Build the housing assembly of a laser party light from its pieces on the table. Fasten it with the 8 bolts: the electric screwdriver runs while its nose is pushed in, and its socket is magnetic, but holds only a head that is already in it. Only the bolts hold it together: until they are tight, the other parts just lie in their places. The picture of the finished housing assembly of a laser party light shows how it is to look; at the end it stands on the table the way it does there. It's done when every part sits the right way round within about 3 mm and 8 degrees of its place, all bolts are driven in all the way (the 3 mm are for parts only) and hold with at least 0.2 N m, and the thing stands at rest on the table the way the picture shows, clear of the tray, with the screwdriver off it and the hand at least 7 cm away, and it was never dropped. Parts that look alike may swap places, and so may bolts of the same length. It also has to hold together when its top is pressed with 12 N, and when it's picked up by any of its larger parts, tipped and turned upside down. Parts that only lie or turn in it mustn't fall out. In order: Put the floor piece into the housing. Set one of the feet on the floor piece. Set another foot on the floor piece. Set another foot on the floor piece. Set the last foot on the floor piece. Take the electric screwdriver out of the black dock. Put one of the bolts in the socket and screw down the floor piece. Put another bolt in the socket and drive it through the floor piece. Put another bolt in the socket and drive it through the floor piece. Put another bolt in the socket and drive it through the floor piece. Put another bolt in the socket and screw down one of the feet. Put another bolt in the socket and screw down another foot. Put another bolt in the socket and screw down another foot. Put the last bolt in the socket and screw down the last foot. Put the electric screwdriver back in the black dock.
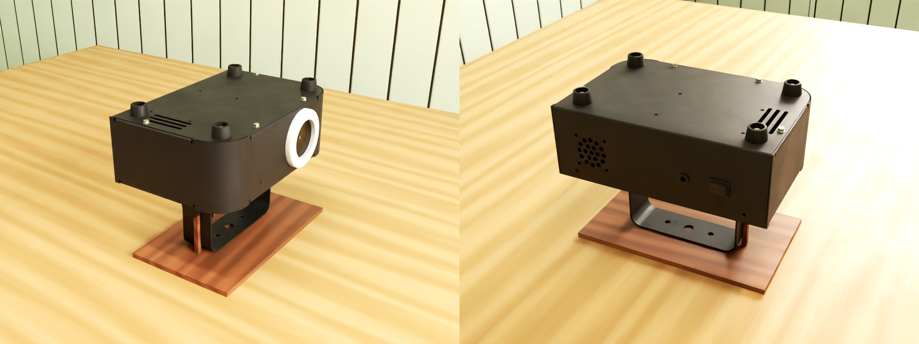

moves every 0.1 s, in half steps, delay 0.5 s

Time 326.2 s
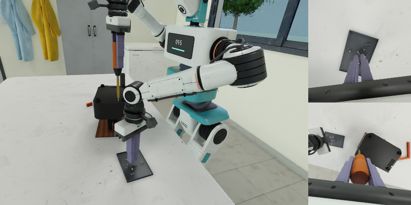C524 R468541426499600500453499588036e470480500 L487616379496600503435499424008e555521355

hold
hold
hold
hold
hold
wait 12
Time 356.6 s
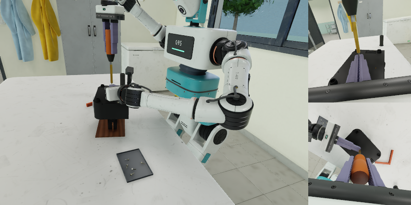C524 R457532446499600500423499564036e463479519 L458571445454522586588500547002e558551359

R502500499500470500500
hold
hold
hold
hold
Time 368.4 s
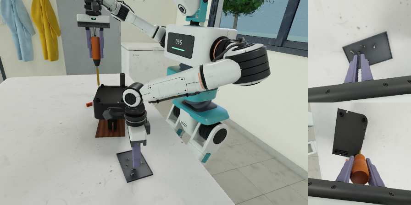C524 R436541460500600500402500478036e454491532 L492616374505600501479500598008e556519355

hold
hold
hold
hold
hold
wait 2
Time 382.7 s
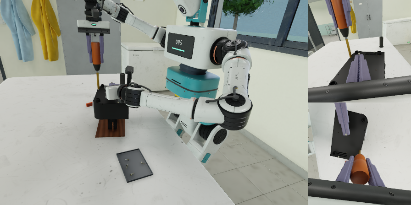C524 R437547459500600500402500478036e453494531 L458570445454520587588501547002e558552360

hold
hold
hold
hold
hold
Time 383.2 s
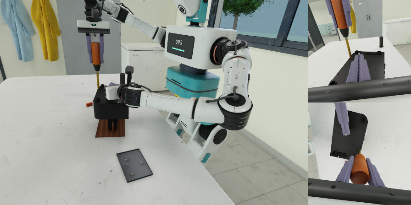C524 R437547459500600500402499478036e453494531 L458570445454520587588501547002e558552360

hold
hold
hold
hold
hold
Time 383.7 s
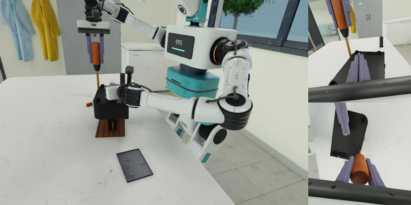C524 R437547459500600500402499478036e453494531 L458570445454520587588501547002e558552360

hold
R498510501
hold
hold
R500510500
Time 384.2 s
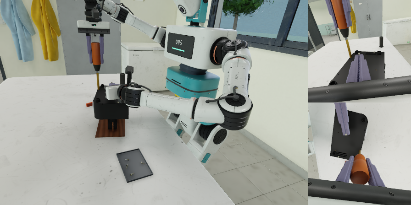C524 R437547459500600500402499478036e453494531 L458570445454520587588501547002e558552360

hold
hold
hold
hold
hold
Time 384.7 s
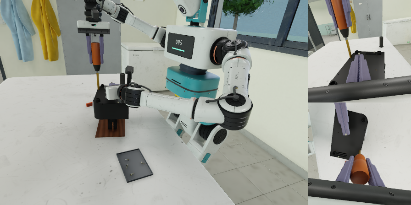C524 R436547459500600500402500478036e453494531 L458570445454520587588501547002e558552360

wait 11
R498506501
R498500501
R500488500500502500500
R502470499500506500500
R509446497500522500500
R523428492500546500500
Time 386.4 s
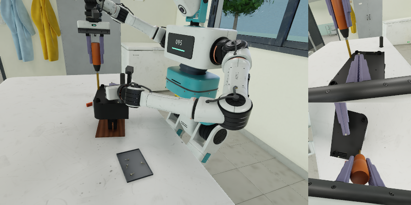C524 R437547459500600500402500478036e453494531 L458570445454520587588501547002e558552360

R534430488501568502500e528452484
R541438484501580502500
R547446478500586500500
R552456474500590500500
R553470469500588500500
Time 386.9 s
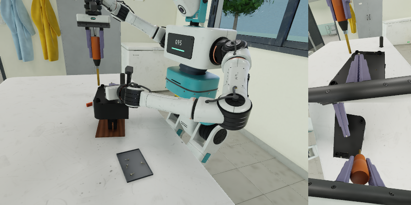C524 R438539459500600500400500490036e454491530 L458570445454520587588501547002e558552360

R552488461500580500500e529468473
R542504462500562500500
R525514475500536500500
R511514488498516501500
R503510497
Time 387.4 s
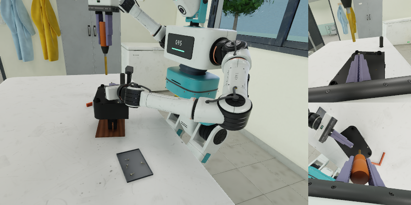C524 R450525454499600501423499563036e461480525 L458570445454520587588501547002e558552360

hold
R500500500
hold
hold
hold
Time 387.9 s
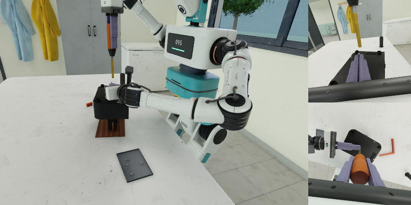C524 R459527447499600501453499588036e466475519 L458570445454520587588501547002e558552360

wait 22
R500500500
R497506499
R493512498
R493516498
R496514499
R498510501500498500500
R498506501500484500500
R498504501500464500500
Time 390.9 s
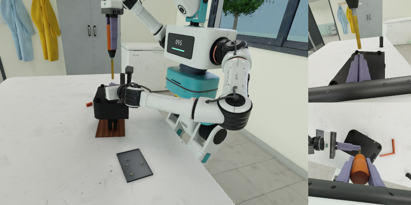C524 R458528447499600500453499588036e465476519 L458570445454520587588501547002e558552360

R500502500499444498500
R500500500499426498500
R500500500500416500500
R500500500500414500500e491514499
R498500501499414498500
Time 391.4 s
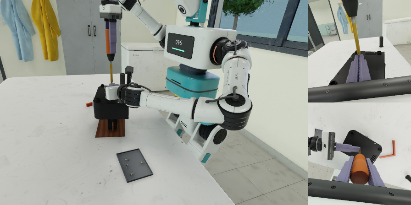C524 R457532447499600501448499586036e464477520 L458570445454520587588501547002e558552360

R498500501499416498500
R500502500500430500500
R500500500500448500500
R501500502500470500500
hold
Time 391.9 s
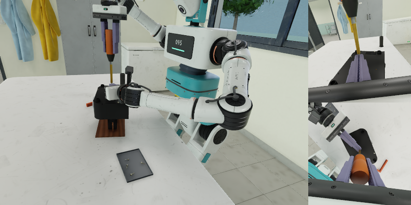C524 R456532446499600500406499534036e461482519 L458571445454521586588501547002e558552360

hold
hold
hold
hold
hold
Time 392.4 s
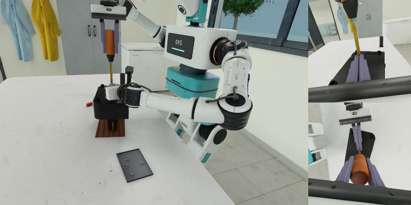C524 R456532446500600500402500478036e459485519 L458570445454521586588501547002e558552360

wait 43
L502498499500500500514
L502498499500500500512
hold
hold
R501496497 L502502499
R499486498 L507498489
R494476496 L513494475499500498500
R473478482 L524490454499496484500
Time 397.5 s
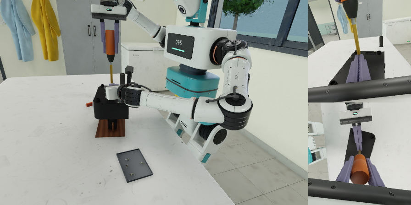C524 R456533446500600500403500478036e459485519 L458570445454521586588501547010e558552360

R449492467 L531488435497492467495
R435524457 L535500423493488449500
R437550456 L538516418491482436500
R454552471 L538528418489476430504
R476538485 L538538418487472430500
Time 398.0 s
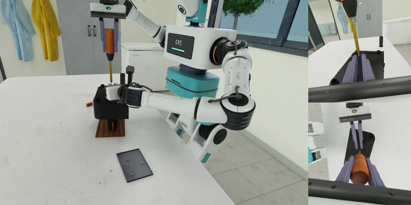C524 R455531446500600500402500478036e459485518 L459570443454521586588500547014e560551359

R490522497 L536544418486468433500
R499510498 L534548419485464437500e503450497
L533552417484460440500
L534554419483456443500
L532556421479454446500
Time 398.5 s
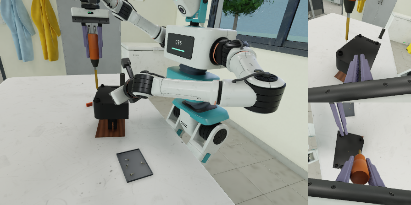C524 R441538436500600500402500478036e460490506 L469571422459548578571464560007e569534352

L531556424476450449500
L529558425475448451500
L529560425474446456500e473476507
L531562428472444461500
L530564433469442464500
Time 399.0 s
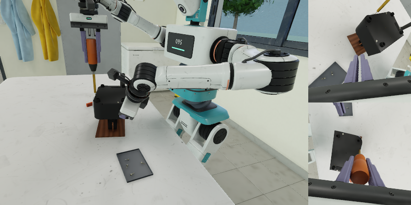C524 R440541435500600500403499478036e459492506 L478584400472577557517446582008e571522351

L527568442468444469500
L522566452471452476500
L516552471480468486500
L509534489489484493500
L503518497495494497500
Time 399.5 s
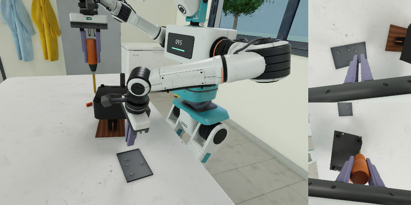C524 R440541435500600500403500478036e459492506 L486600380489596527455471584008e565516353

L500508500
hold
hold
L500500500
hold
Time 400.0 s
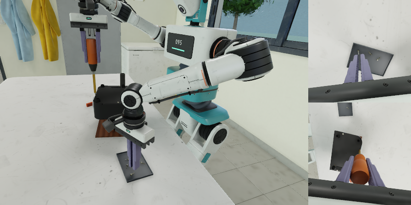C524 R440541435500600500403500478036e459492506 L491615370503600505424499565008e556517355

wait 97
L500502500
R502502499 L500508500500502500500
R503506497 L502514499500506500500
R503506495 L502518499500506500500
R503506495 L500520500500506500500
R501504497 L500516500
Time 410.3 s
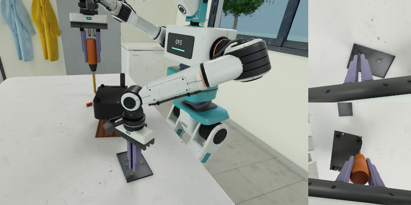C524 R440541435500600500403500478036e459492506 L491616370503600504424499565008e556517355

R500504500 L500512500
L500508500
R499500503
hold
hold
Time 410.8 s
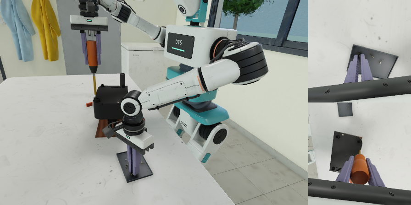C524 R440543434500600500402500478036e459493505 L491621370503600504427500568008e555519356

L500504500500500500492
hold
hold
R499498498
hold
